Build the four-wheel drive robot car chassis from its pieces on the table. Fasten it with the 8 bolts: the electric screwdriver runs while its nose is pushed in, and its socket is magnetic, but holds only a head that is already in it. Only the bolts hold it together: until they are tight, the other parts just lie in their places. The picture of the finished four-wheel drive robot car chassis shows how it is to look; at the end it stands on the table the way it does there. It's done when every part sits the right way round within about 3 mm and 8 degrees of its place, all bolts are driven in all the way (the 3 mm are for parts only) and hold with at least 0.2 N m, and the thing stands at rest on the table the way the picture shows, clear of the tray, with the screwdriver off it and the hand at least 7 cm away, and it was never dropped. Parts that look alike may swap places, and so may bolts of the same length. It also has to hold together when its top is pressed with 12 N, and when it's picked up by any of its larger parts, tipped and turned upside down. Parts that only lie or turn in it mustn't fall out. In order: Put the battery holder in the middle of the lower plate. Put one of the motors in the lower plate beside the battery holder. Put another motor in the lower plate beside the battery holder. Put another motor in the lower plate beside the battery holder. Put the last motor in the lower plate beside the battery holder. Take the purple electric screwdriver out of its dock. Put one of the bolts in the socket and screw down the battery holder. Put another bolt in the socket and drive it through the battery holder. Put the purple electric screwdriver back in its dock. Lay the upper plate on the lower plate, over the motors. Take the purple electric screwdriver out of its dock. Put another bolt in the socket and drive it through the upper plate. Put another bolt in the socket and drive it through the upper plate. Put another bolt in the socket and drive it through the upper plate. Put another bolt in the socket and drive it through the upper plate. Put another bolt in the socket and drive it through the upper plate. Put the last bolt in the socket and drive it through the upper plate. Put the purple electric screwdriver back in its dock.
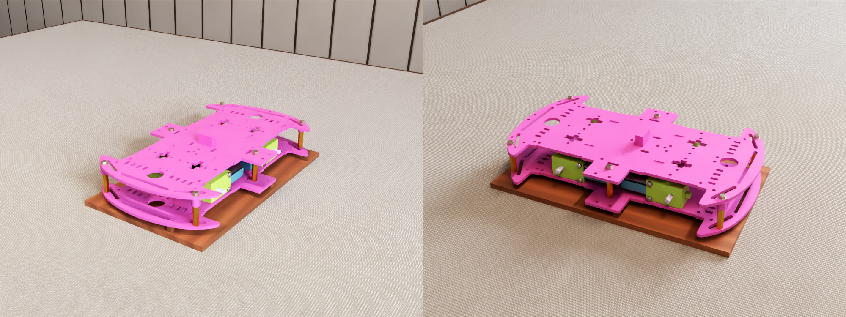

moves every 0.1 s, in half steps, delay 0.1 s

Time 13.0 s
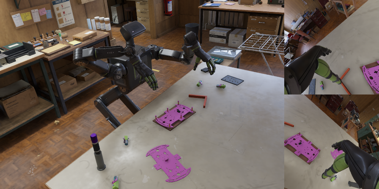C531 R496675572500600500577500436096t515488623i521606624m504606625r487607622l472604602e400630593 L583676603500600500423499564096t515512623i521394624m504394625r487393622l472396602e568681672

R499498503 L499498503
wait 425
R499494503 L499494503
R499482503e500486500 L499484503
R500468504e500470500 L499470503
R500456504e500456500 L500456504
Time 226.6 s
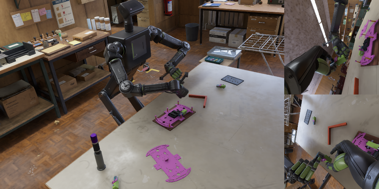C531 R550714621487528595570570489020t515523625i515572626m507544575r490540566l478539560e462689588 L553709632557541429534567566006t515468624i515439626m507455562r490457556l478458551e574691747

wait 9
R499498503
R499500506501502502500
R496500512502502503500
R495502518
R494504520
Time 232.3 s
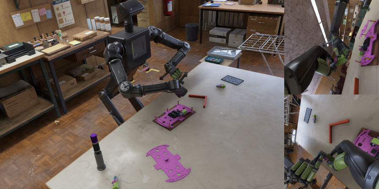C531 R549715625488527596569572489008t515530624i516560625m507545562r490543556l478542551e461691589 L553709632557541429534567566010t515471625i516438626m507455562r490457556l478458551e574691747

Lt500505500i500494500m500501508r500502507l501502506
Lm500501507l500500504
Lt500499500m500500506r500500503l500501502
Lm500500504r500500502l500500502
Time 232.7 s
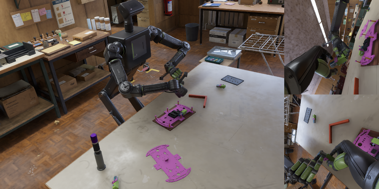C531 R549715625488527596569572489008t515530624i516560625m507545562r490543556l478542551e461691589 L553709632557541429534567566022t515479625i515427626m507457570r490459562l479460556e574691747

Lr500500502
hold
Lr500500502l500500502
hold
L494496506l500501501
L490492514
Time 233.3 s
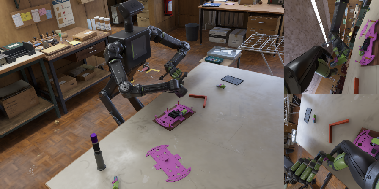C531 R549715625488527596569572489008t515530624i516560625m507545562r490543556l478542551e461691589 L553709632557541429534567566022t515479624i515428626m507457574r490459566l478460559e574691747

L478484526
L469474534
R495498496497502499500 L485462524507496507500
R492498488493502500500 L509454504513490517500
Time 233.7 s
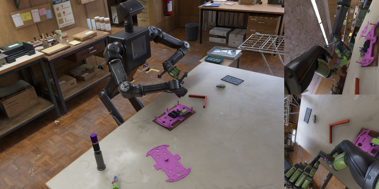C531 R549715625488527596569572489008t515530624i516560625m507545562r490543556l478542551e461691589 L549706637556541429534567566022t515479624i515428626m507457574r490459566l478461559e574691750

R491500475483502499500t503513496 L537452479516486525500e530454462
R488500463475502497500 L561454461522482531500
R484502449466502495500 L573466480525480536500
R480500439459504495500 L571484519527478539500
